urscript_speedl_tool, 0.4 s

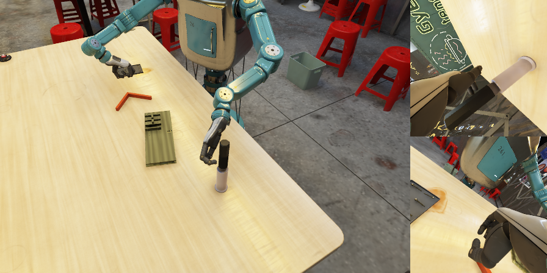R -398 766 1183, 7 100 0, 99 -7 14, 5, tips 18 32 106, 18 62 108, 6 43 74. L 70 672 565, 49 32 -81, 87 -14 47, 0, tips 65 -96 80, 23 -80 105, 5 -84 111. Base. Camera 833, 0 71 71, 100 -1 0

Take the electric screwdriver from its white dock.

speedl(in_tool([0.000, 0.000, 0.000, 0.00, 0.00, 0.00]), a=5) # right
rq_move(240) # right
set_thumb([0.000, 0.000, 0.000]) # right
set_index([0.000, 0.000, 0.000]) # right
set_middle([0.000, 0.000, 0.000]) # right
speedl(in_tool([-0.017, 0.029, 0.074, 0.00, 0.00, 0.00]), a=5) # left
rq_move(255) # left
set_thumb([0.000, 0.000, 0.000]) # left
set_index([0.000, 0.000, 0.000]) # left
set_middle([0.000, 0.000, 0.000]) # left
set_base([0.000, 0.000, 0.000])
